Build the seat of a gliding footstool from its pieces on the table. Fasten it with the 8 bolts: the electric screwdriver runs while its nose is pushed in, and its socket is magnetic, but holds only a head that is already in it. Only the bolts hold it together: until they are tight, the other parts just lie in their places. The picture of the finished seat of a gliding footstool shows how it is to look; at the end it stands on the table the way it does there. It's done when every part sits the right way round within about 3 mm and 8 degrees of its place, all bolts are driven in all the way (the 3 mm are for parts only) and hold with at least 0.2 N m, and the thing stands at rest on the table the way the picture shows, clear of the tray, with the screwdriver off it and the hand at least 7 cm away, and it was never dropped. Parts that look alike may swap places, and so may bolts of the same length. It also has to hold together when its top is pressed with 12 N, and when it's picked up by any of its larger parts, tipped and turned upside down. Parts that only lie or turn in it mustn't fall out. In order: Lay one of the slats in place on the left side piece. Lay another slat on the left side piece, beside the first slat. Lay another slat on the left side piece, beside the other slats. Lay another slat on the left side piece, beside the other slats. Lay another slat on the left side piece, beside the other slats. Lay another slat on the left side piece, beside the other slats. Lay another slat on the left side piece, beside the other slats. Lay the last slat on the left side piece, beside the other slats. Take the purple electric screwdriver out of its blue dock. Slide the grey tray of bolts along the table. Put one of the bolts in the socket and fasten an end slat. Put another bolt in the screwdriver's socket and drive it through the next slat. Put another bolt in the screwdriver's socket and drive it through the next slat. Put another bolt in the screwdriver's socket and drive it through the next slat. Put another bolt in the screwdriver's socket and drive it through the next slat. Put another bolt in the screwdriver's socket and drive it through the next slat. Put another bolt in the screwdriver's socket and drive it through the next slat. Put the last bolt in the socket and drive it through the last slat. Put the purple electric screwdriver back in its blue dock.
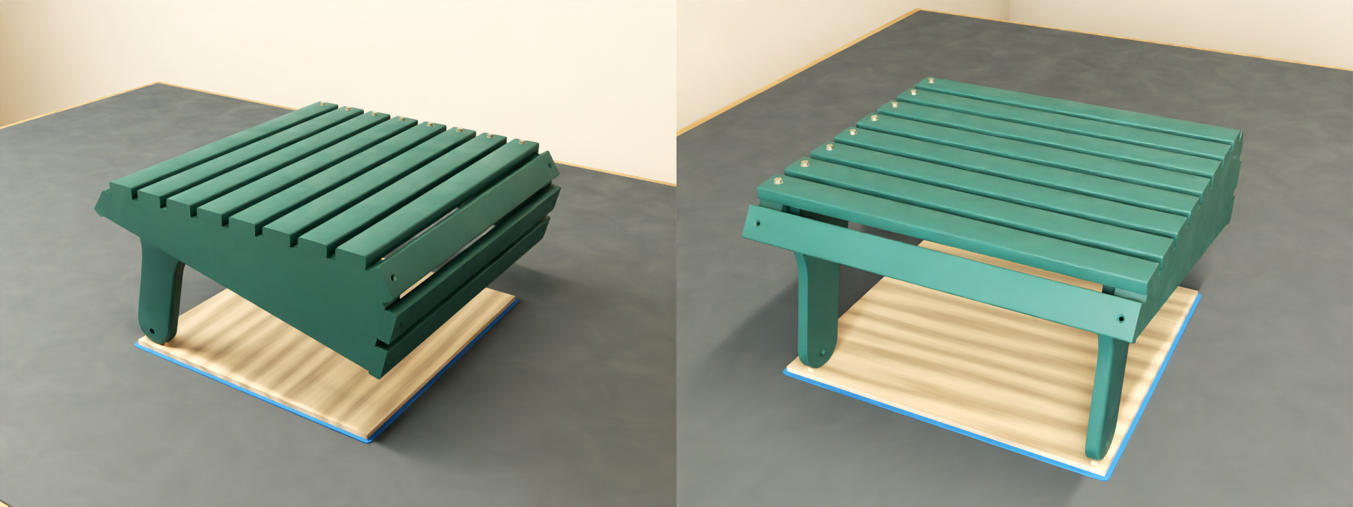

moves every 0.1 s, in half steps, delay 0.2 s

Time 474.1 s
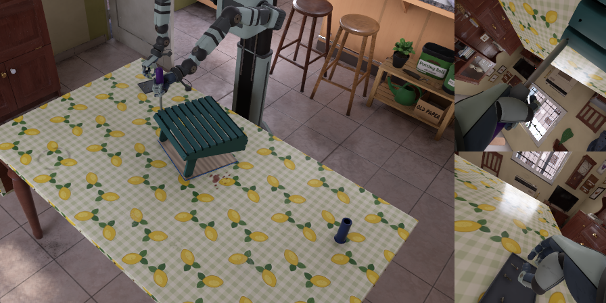C543 R428842753512594469412496453003t514528590i515551592m505537562r492534555e445730795 L451784639480515403597487478000t530448587i516471560m505472559r492475556e526733723

R505506513507488505500 Lm500491489
R507506517508482507500
R509504520511476508500
R513504525512472509500 Li502491488
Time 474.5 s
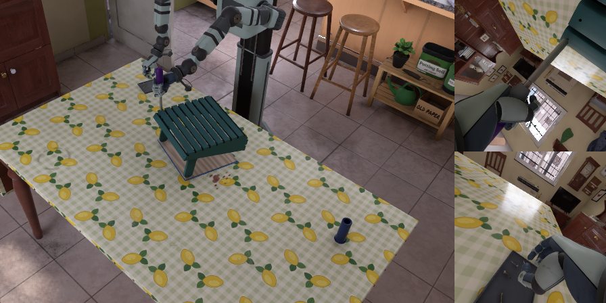C543 R428843755512595472414496449003t514528590i515551592m505537562r492534555e445730795 L451784639480515403597487479000t530448587i516471560m505472559r492475556e526733723

R514504526513470511500
R515504528515468510500
R512506527515468510500
R512508526515468510500
